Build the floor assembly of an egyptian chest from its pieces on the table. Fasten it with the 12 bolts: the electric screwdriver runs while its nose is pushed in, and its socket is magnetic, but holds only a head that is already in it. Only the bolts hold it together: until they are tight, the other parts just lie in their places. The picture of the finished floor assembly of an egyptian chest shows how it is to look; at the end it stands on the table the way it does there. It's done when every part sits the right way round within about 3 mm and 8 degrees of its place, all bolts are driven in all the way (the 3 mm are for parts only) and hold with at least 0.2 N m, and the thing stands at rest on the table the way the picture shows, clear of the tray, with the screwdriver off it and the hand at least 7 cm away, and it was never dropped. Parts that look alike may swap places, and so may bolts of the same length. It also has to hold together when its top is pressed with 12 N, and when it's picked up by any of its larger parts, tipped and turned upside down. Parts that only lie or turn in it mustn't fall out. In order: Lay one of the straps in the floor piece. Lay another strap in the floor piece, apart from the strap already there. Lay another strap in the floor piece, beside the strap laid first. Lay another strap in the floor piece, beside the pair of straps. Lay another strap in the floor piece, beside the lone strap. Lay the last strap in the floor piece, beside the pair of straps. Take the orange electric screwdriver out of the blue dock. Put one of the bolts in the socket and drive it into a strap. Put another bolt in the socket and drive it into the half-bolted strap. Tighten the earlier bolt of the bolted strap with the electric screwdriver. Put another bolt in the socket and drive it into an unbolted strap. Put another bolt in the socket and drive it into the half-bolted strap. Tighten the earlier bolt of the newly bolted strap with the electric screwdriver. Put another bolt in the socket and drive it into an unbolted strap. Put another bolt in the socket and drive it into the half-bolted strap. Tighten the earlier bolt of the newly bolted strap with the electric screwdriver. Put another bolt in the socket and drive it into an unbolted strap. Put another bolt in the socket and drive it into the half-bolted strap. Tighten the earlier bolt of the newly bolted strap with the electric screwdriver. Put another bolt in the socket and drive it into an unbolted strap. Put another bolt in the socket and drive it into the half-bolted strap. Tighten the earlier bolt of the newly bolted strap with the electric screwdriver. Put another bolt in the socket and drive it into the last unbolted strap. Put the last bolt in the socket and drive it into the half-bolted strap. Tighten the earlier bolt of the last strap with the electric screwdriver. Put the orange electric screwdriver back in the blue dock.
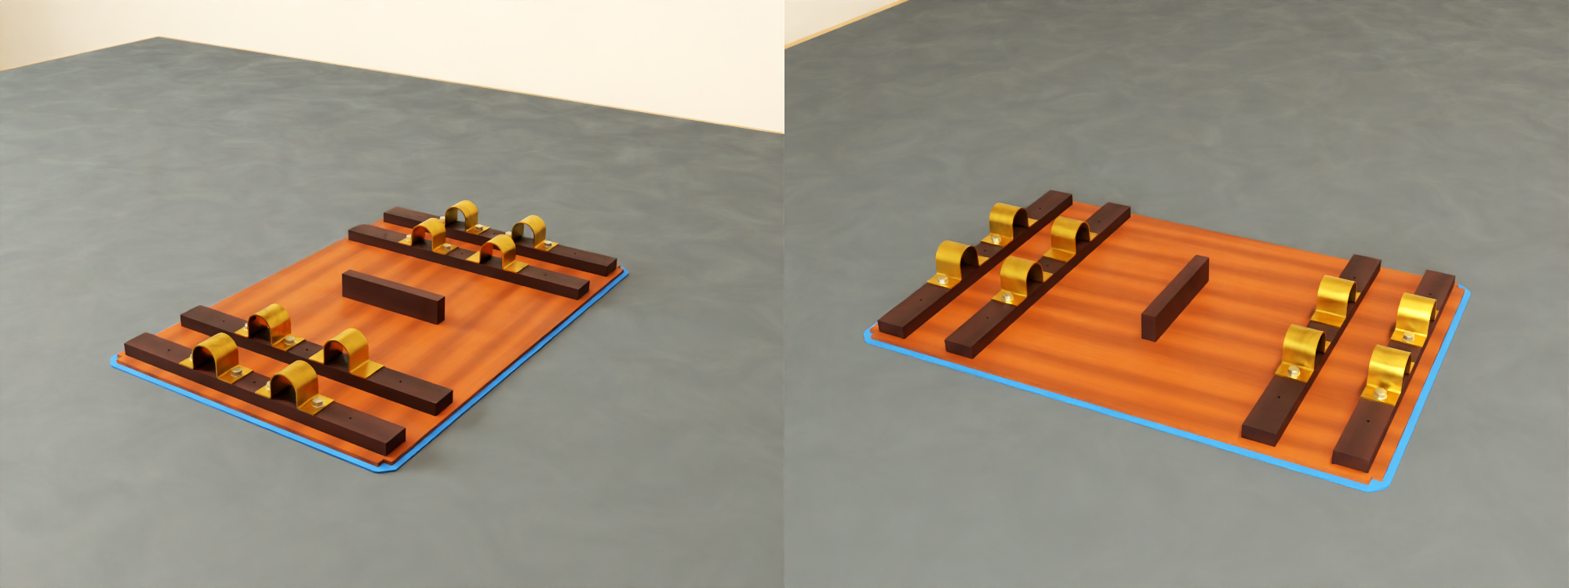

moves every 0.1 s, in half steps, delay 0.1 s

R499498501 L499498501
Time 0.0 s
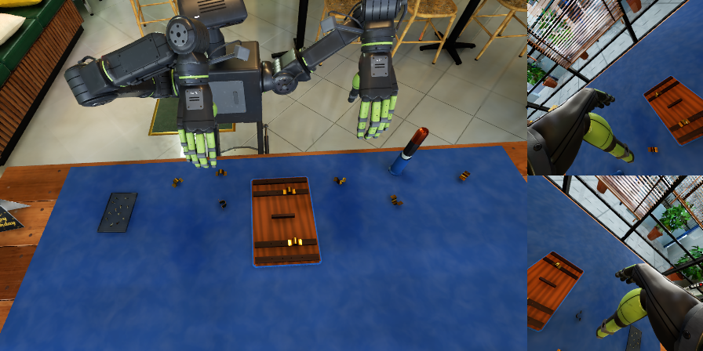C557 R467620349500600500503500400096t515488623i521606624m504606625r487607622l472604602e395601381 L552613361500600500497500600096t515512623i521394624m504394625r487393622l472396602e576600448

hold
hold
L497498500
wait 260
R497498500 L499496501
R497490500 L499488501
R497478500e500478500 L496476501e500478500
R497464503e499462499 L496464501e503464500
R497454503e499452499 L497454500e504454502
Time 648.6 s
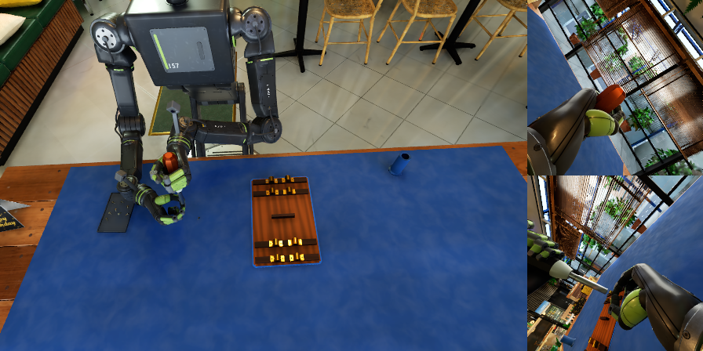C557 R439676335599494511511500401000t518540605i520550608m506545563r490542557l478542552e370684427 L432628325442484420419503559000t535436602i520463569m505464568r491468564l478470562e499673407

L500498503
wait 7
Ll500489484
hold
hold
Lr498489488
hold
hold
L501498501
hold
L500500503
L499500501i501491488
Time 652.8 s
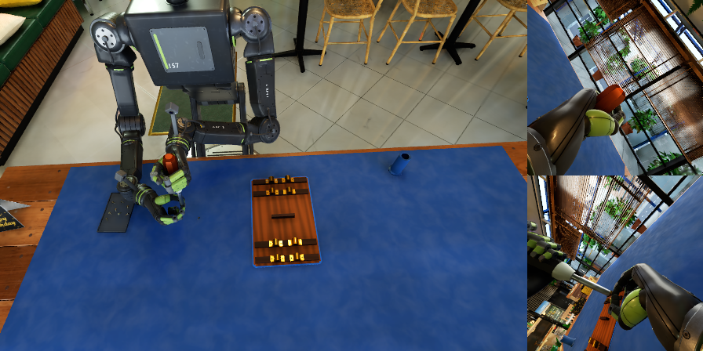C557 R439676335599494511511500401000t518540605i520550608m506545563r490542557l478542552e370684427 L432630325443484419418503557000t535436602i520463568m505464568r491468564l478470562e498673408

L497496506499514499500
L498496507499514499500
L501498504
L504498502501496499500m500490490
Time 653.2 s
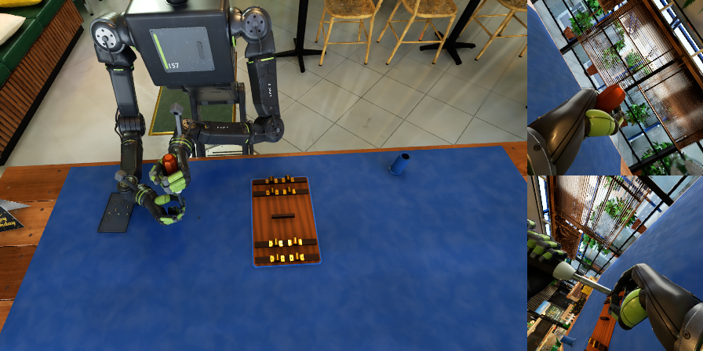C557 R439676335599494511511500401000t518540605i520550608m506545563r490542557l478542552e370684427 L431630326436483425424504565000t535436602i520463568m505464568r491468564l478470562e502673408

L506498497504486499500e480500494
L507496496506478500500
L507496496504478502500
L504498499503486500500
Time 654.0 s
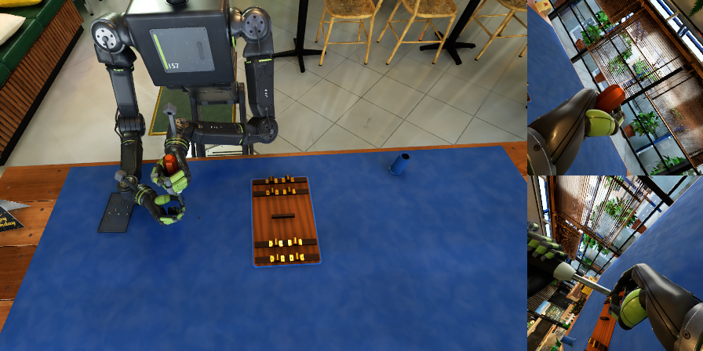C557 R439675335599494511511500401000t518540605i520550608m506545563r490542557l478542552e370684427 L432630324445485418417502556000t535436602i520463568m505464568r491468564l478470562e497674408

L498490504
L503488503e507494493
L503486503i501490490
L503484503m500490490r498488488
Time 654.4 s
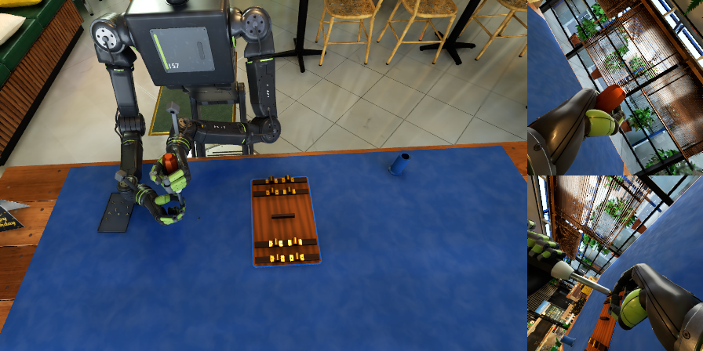C557 R439675335599494511511500401000t518540605i520550608m506545563r490542557l478542552e370684427 L432629325442484420419503558000t535436602i520463568m505464568r491468564l478470562e498673407

L503486503
L503488503
hold
Ll499490484
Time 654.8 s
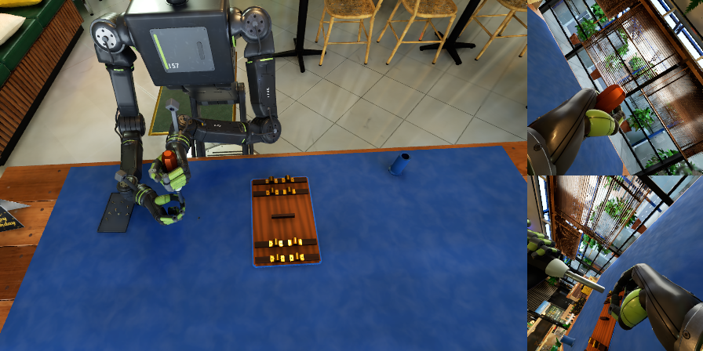C557 R439676335599494511511500401000t518540605i520550608m506545563r490542557l478542552e370684427 L432626325442484420419503558000t535436602i520463569m505464568r491468564l478470562e498672407

hold
hold
hold
hold
hold
Li502490489
hold
hold
hold
Li501490489
hold
hold
hold
hold
Lr499488488l500489484
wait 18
Li501490489
hold
hold
L500498503
L499500501
L497502503
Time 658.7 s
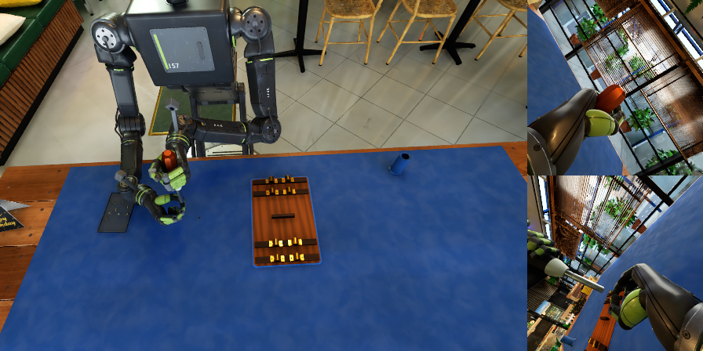C557 R439675335599494511511500401000t518540605i520550608m506545563r490542557l478542552e370684427 L432627325442484420419503558000t535436602i520463569m505464568r491468564l478470562e498672407

L496504504
L496504504
L497504503
L499502501500500497500
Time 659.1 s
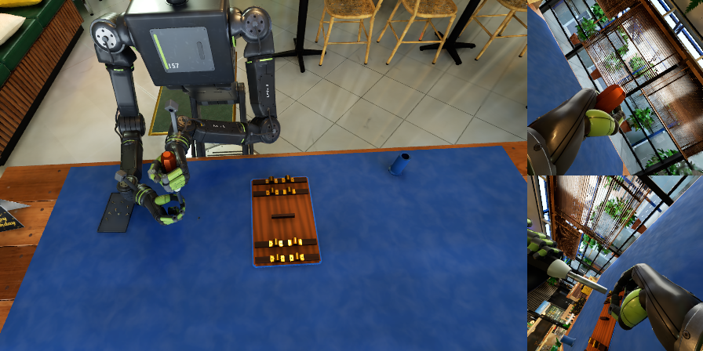C557 R439675335599494511511500401000t518540605i520550608m506545563r490542557l478542552e370684427 L431628325442484420419503558000t535436602i520463569m505464568r491468564l478470562e497673407

L500500503
hold
L500498503
hold
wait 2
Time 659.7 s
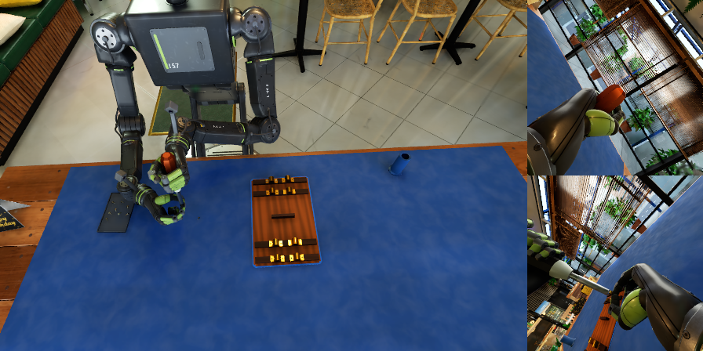C557 R439676335599494511511500401000t518540605i520550608m506545563r490542557l478542552e370684427 L431629325442484420419504558000t535436602i520463569m505464568r491468564l478470562e497673407

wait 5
Lr498488488
hold
hold
Ll499490484
hold
L501498501
L501500501
hold
L500500503500502500500
hold
L500498503500504500500
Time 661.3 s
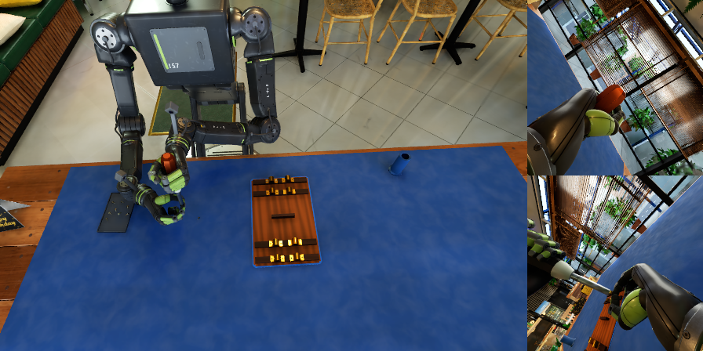C557 R439676335599494511511500401000t518540605i520550608m506545563r490542557l478542552e370684427 L431629325441484421419504559000t535436602i520463569m505464568r491468564l478470562e498673408

L500498503501506499500
L501498504501506499500
L501496504499506499500e516496496
L500496506
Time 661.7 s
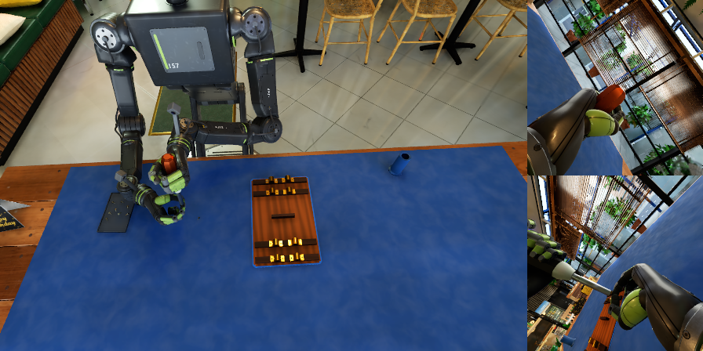C557 R439676335599494511511500401000t518540605i520550608m506545563r490542557l478542552e370684427 L430630325439484423421504562000t535436602i520463569m505464568r491468564l478470562e499673408

hold
L498496504503498500500r499488488
L500496503503496500500
L500498500501494499500
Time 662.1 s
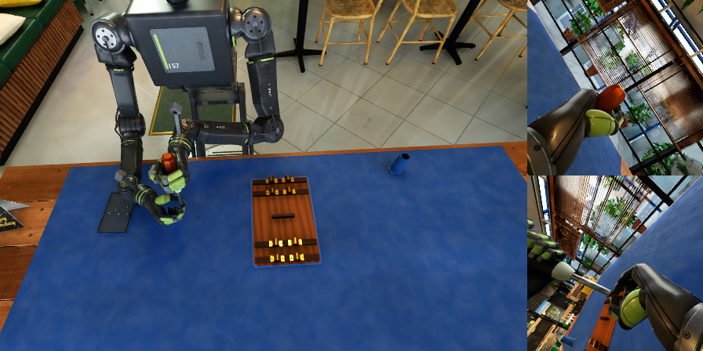C557 R439675335599494511511500401000t518540605i520550608m506545563r490542557l478542552e370684427 L430629326438484423422504562000t535436602i520463569m505464568r491468564l478470562e500673408

L501498499501492499500l500489484
L503498497503492500500
L504498499503492500500
L504496499501494499500
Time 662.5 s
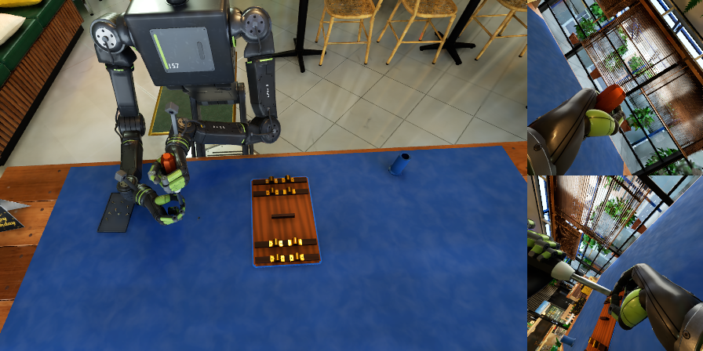C557 R439676335599494511511500401000t518540605i520550608m506545563r490542557l478542552e370684427 L431630325443485420418503558000t535436602i520463569m505464568r491468564l478470562e497673408

L504496499500494500500
L504496502500494500500
L503498503503496500500
L501498504
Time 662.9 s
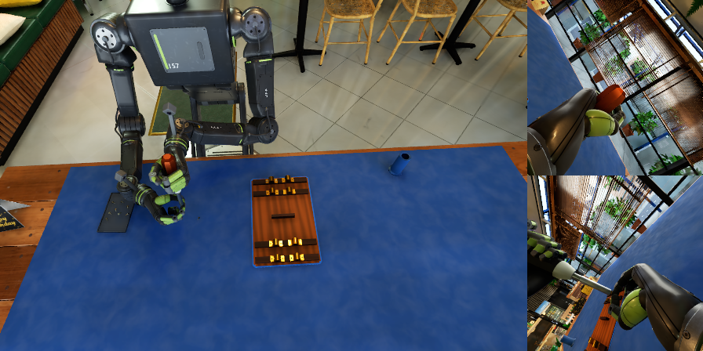C557 R439676335599494511511500401000t518540605i520550608m506545563r490542557l478542552e370684427 L432630324446485417416503554000t535436602i520463569m505464568r491468564l478470562e495674408

L501496504500502500500
L498496504499506499500
L497496503499506499500
L497496503500506500500
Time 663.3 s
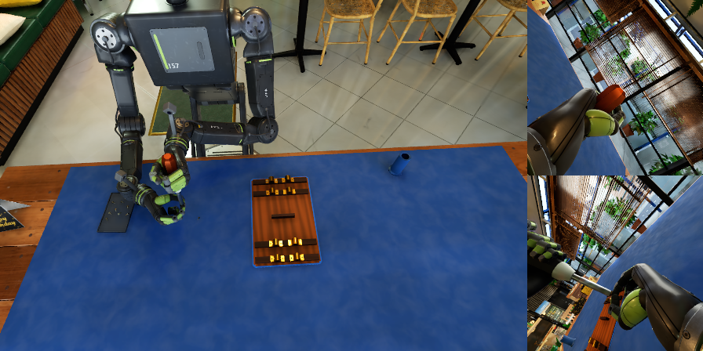C557 R439675335599494511511500401000t518540605i520550608m506545563r490542557l478542552e370684427 L431630325445484418417503555000t535436602i520463569m505464568r491468564l478470562e496674408

L498496504501508499500e517494495
L497496506500514497500
L496496507499516499500
L500498506499510499500
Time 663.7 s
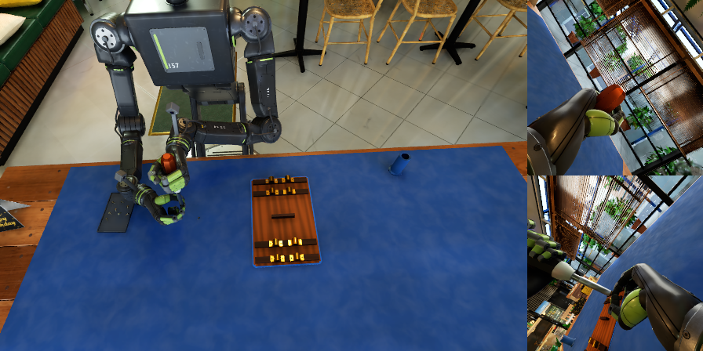C557 R439675335599494511511500401000t518540605i520550608m506545563r490542557l478542552e370684427 L430630325438484423422504562000t535436602i520463569m505464568r491468564l478470562e500673408

L503498503500502500500
L504498502503490500500
L506498497504480499500i501491488
L507498496504478499500
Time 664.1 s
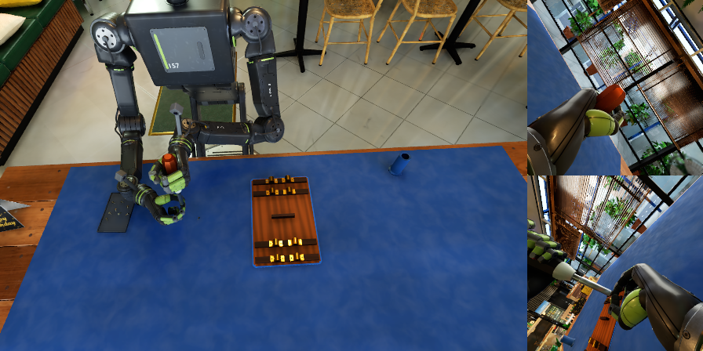C557 R439676335599494511511500401000t518540605i520550608m506545563r490542557l478542552e370684427 L431630326440484422421503561000t535436602i520463569m505464568r491468564l478470562e498674408

L507498496503480500500
L503496500501492501500
L498496504500504500500e509496495
L497494506499512499500i501490489
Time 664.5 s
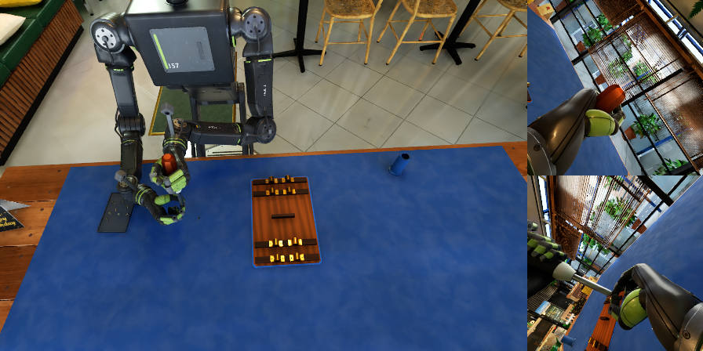C557 R439676335599494511511500401000t518540605i520550608m506545563r490542557l478542552e370684427 L432630324448485416415502552000t535436602i520463568m505464568r491468564l478470562e494674408

L498494504499512499500
L500492503501508499500
L501488504
L501486504
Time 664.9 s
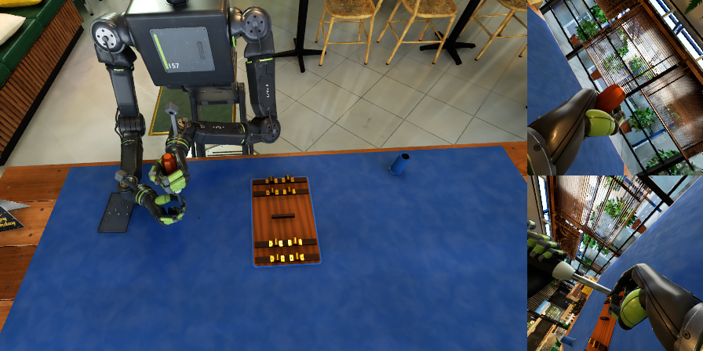C557 R439676335599494511511500401000t518540605i520550608m506545563r490542557l478542552e370684427 L431629325442484420419503558000t535436602i520463568m505464568r491468564l478470562e498673407

L503484503
L501484501500500500500
L501488501
L501492501
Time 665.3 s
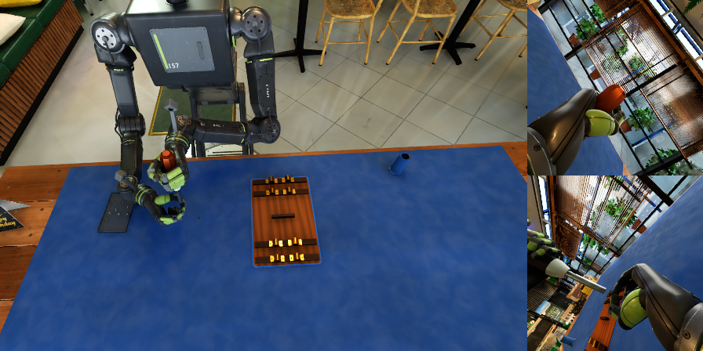C557 R439675335599494511511500401000t518540605i520550608m506545563r490542557l478542552e370684427 L431627325442484420419503559000t535436602i520463568m505464568r491468564l478470562e497673407

hold
hold
hold
hold
hold
hold
hold
Lr498488489
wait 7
Li502490489r499488488
hold
hold
hold
Ll499490485
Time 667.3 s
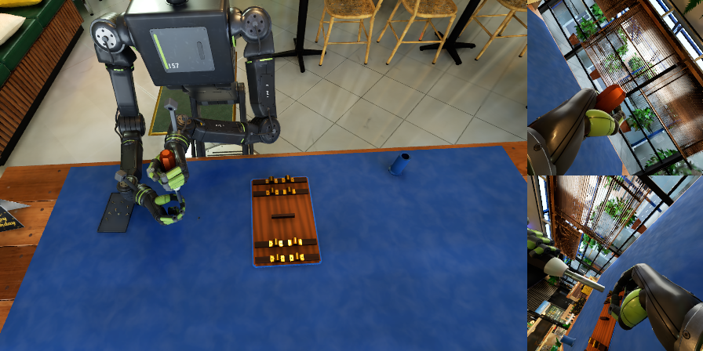C557 R439676335599494511511500401000t518540605i520550608m506545563r490542557l478542552e370684427 L431626325442484420419503559000t535436602i520463568m505464568r491468564l478470562e497672407

hold
hold
hold
Li501490490
hold
hold
hold
hold
hold
Ll500490484
Li501490489
hold
hold
hold
hold
hold
hold
hold
Lm500490489
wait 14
Lm500490490
hold
hold
hold
hold
hold
hold
hold
Ll500489484
hold
hold
hold
hold
hold
hold
hold
hold
hold
hold
hold
hold
Ll499490484
hold
hold
hold
hold
hold
hold
Lm499490490
Lr498488488
hold
hold
hold
hold
Lm500490490
hold
hold
Ri500497498m500500501 L503494503l500489484
Rt500501500i500501499m500499504r500499502l500500501 L506490503
Rt500496501i499507500m500499505r500498507l501498505 L517488503501502499500
Rt500494501i499509500m500499508r500499505l501498507 L535488502e537494498
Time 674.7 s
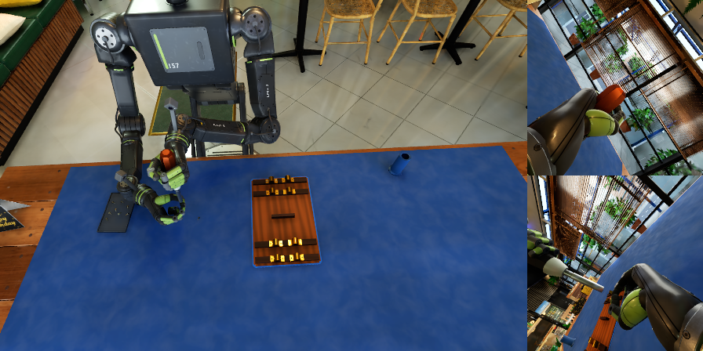C557 R439676335599494511511500401000t518540605i519551608m506544565r490542557l478542552e370684427 L432626325442484420419503559000t535436602i520463569m505464568r491468564l478470562e497672407

L558490503502504496500
Rm500500505r500500502l500499503 L578492503502506496500e585492513
L593500505503508494500
Rr500500502 L602506505503508494500m500490490r499488488
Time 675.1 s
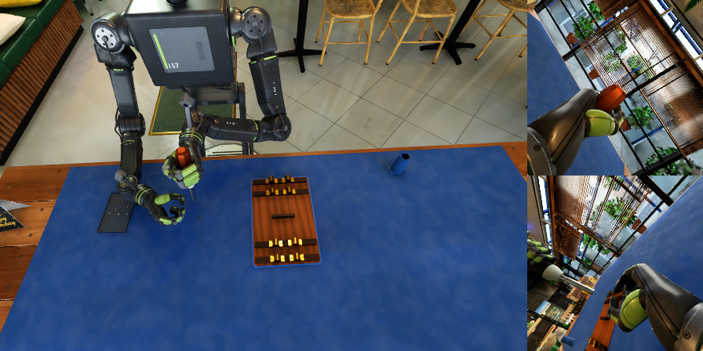C557 R439675335599494511511500401001t518535606i518559608m506543573r490541563l479539559e370684427 L445624326438486422421504562000t535436602i520463569m505464568r491468564l478470562e515671410

Rr500500502 L603510504502508493500e595496556
L602512503502508493500e578500567
L600516504503508494500e572496570
L602516505502506496500
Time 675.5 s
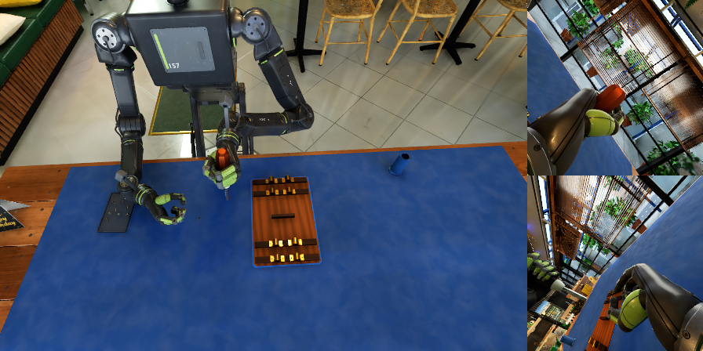C557 R439675335599494511511500401002t518534606i518560608m506544574r490541566l479539559e370684427 L468628326433490426426507566000t535436602i520463569m505464568r491468564l479470562e533670423

L602518505500506494500e565484571
L600520504502508493500e553484571
L599526505503508494500
L596526505503506494500
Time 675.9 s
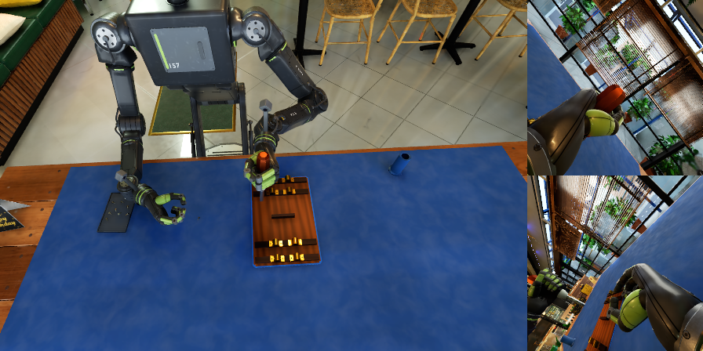C557 R439675335599494511511500401002t518534606i518560608m506544574r490541566l479539559e370684427 L490633327429493430430509571000t535436602i520463568m505464568r491468564l479470562e546666439

L592526504503506494500e538472549
L581524503502506496500
L564520503502504496500
L540510501
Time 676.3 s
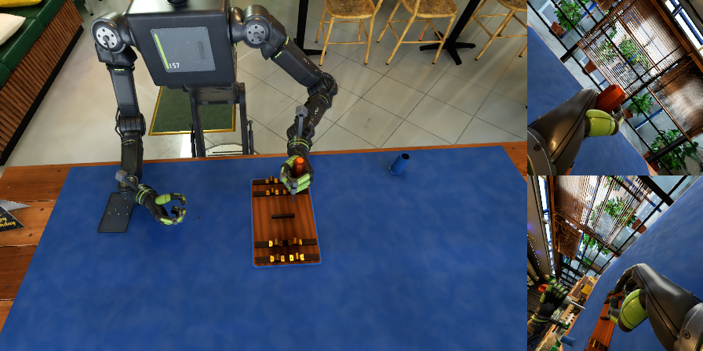C557 R439675335599494511511500401002t518534606i518560608m506544574r490541566l479539559e370684427 L509639328425495433433510574000t535436602i520463568m505464568r491468564l479470562e553660448

L520504500500502497500
L507498502i501491488
L501496501
hold
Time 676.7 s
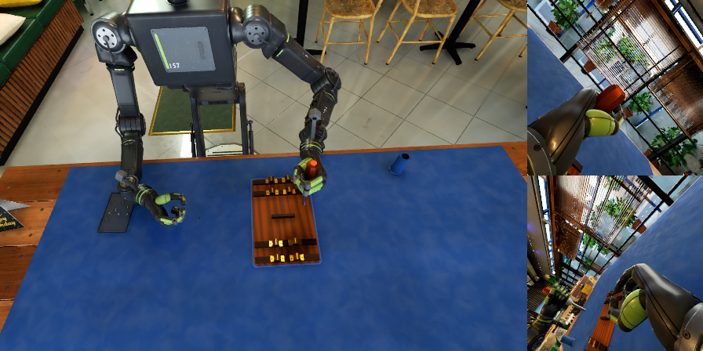C557 R439675335599494511511500401002t518534606i518560608m506544574r490541566l479539559e370684427 L514640328425496434434511575000t535436602i520463568m505464568r491468564l479470562e554659449

hold
Li501490489
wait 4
R499500501500496500500
R499504501500488500500e491490479
R499512499498478504500
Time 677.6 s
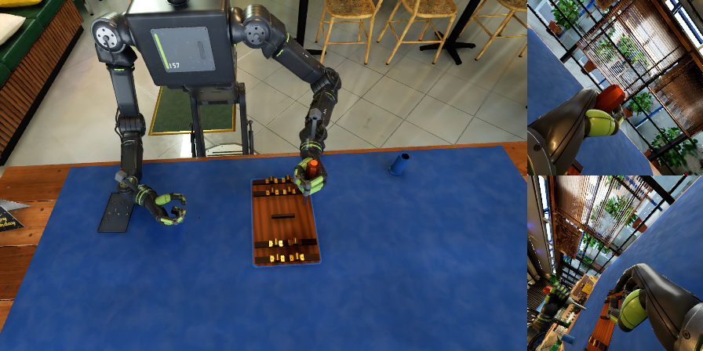C557 R439676335599494513513501401002t518534606i518560608m506544574r490541566l479539559e370684427 L514640328425496434434510575000t535436602i520463568m505464568r491468564l479470562e554659448

R497520497497468511500
R497526497492460518500 Ll499490485
R496528498488456525500
R497530500484456532500 Lr499488489
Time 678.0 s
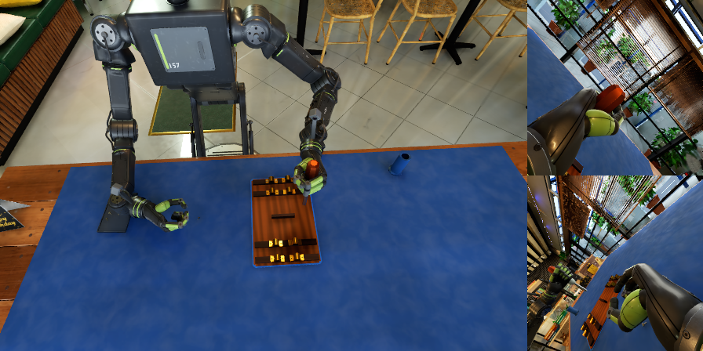C557 R439683335591507541541499409002t518534606i518560608m506544574r490541566l479539559e368675410 L514641327425496434434510575000t535436602i520463568m505464568r491468564l478470562e554659448

R499528501478460540500
R500526503471466545500
R500522506466474546500
R500520506463478546500
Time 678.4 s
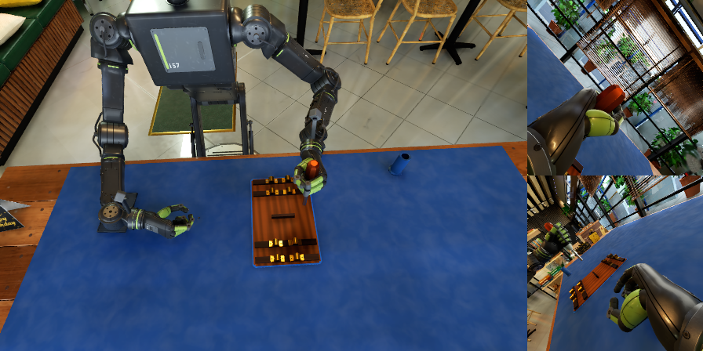C557 R438690336570543557564500423002t518534606i518560608m506544574r490541566l479539559e367666398 L514641327425496434434510575000t535436602i520463568m505464568r491468564l478470562e554659449

R500518506461484546500
R503516506458488546500
R503516509456492544500
R504516510457494541500
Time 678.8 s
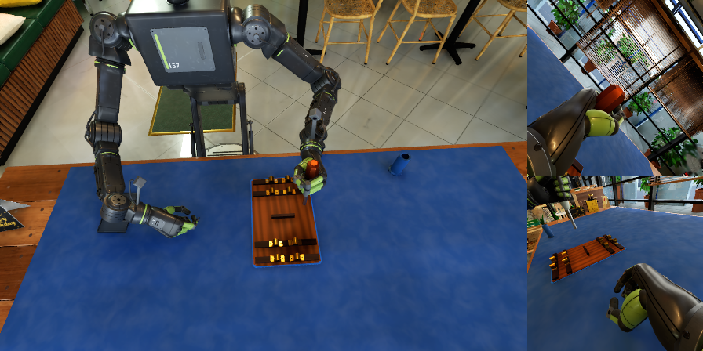C557 R438696337543579544571500430002t518534606i518560608m506544574r490541566l479539559e363663397 L514641327425496434434510575000t535436602i520463568m505464568r491468564l478470562e554659449

R504518510459496539500 Li502490490r498488489
R503518509465496533500e484496501
R501518507474498525500 Ll500490484
R501514504483498514500
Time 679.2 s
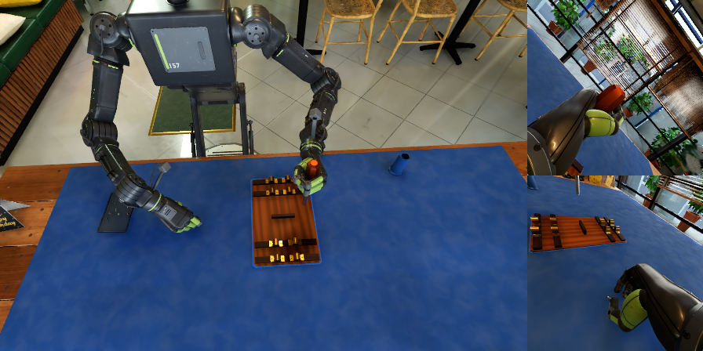C557 R438701338521595524573501432002t518534606i518560608m506544574r490541566l479539559e360663398 L514641328425496434434510575000t535436602i520463569m505464568r491468564l478470562e554659449

R500512503491500505500
R497508503497500503500
hold
hold
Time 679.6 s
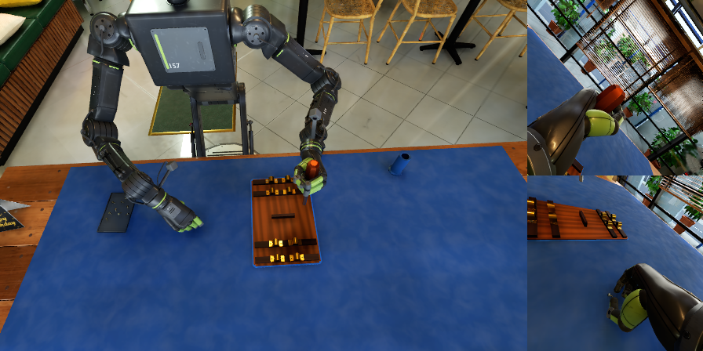C557 R438704338517597518573500432002t518534606i518560608m506544574r490541566l479539559e359664399 L514640327425496434434510575000t535436602i520463568m506464568r491468564l478470562e554659449

R499498501 Li501490489m501490489
hold
hold
Lm500490490r499489488
hold
hold
hold
hold
Lm499490490
hold
hold
hold
hold
hold
hold
hold
Li501490489
hold
hold
Lm500490490
hold
Lr499488489
hold
hold
hold
hold
hold
hold
hold
Lr498488489
hold
hold
hold
hold
hold
hold
hold
hold
hold
hold
hold
hold
Lr499488488
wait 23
Ll500489485
hold
hold
hold
hold
hold
hold
hold
hold
hold
hold
hold
R499500501 Ll499490484
R501502501500498500500
R506506500500494500500
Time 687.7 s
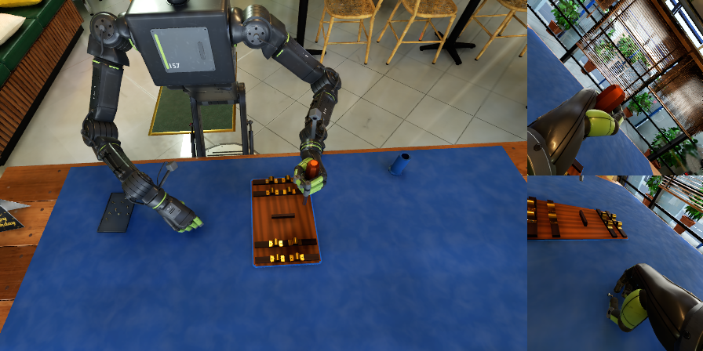C557 R438704337517597518573500432002t518534606i518560608m506544574r490541566l479539559e360664399 L514641327425496434434510575000t535436602i520463568m505464568r491468564l478470562e554659449

R507510499499492499500
R507512499499494499500
R504512502
R501508501500498500500
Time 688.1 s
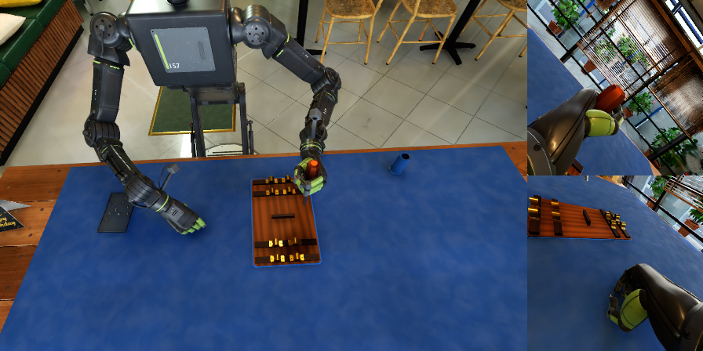C557 R440707337516597519576500435002t518534606i518560608m506544574r490541566l479539559e362664398 L514641327425496434434510575000t535436602i520463568m505464568r491468564l478470562e554659449

R499504501
Lm500490491
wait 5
Lm500490490
hold
Lr498488488
R499500501t499501501
hold
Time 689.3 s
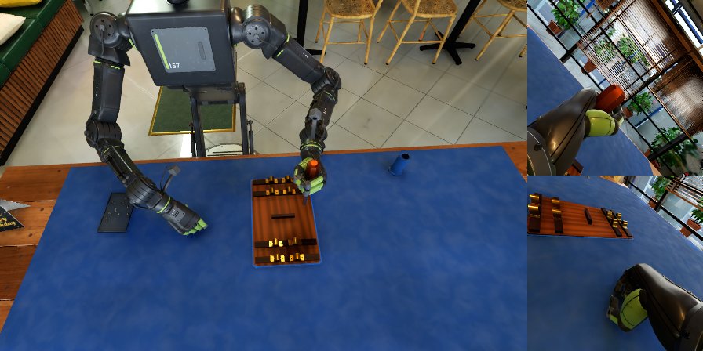C557 R440708337516597519577500436002t518535606i518560608m506544574r490541566l479539559e362664398 L514640327425496434434510575000t535436602i520463568m506464569r491468564l478470562e554659448

hold
R499502501
hold
R499500501t499499501
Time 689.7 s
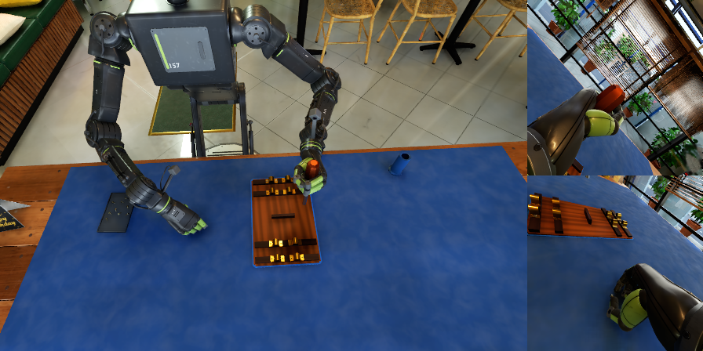C557 R440708337516597519577500436001t518536606i518560608m506544574r490541566l479539559e362664398 L514640328425496434434510575000t535436602i520463568m506464569r491468564l478470562e554659448

hold
Rt500503500i500495500
hold
Ri501495500
Rt500502500i501495500 Ll500489484
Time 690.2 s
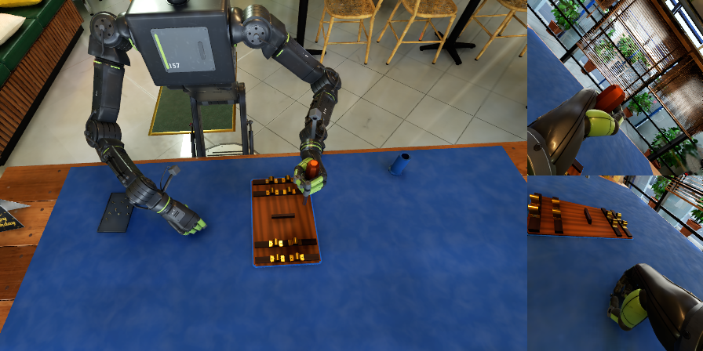C557 R440708337516597519577500436000t518538606i519556608m506544574r490541566l479539559e362664398 L514641327425496434434510575000t535436602i520463568m506464569r491468564l478470562e554659448

hold
Rt500497500i500499500
Rt500500499i500498499m500500499r500500499
Rm500500498r500500498l500501499
